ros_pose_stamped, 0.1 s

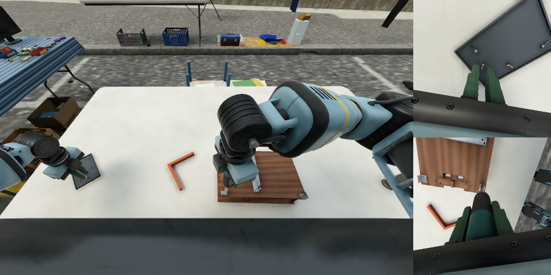R 321 -63 234, 1 -2 -100, -93 -36 0, 33. L 413 514 39, -1 0 -100, 99 -15 -1, 11. Base. Camera 153 0 615, 62 0 -78, 0 -100 0
right_pose: {position: {x: 0.3213, y: -0.0631, z: 0.2337}, orientation: {x: 0.824, y: -0.567, z: 0.013, w: 0.006}}
right_gripper: {position: 0.0326}
left_pose: {position: {x: 0.4129, y: 0.5143, z: 0.0389}, orientation: {x: -0.758, y: -0.652, z: 0.004, w: 0.005}}
left_gripper: {position: 0.0113}
base: {forward: 0.0000, left: 0.0000, turn_left: 0.000}

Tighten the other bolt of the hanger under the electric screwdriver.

right_pose: {position: {x: 0.3213, y: -0.0631, z: 0.2364}, orientation: {x: 0.823, y: -0.567, z: 0.010, w: 0.007}}
right_gripper: {position: 0.0000}
left_pose: {position: {x: 0.4131, y: 0.5143, z: 0.0396}, orientation: {x: -0.758, y: -0.652, z: 0.004, w: 0.005}}
base: {forward: 0.0000, left: 0.0002, turn_left: 0.000}
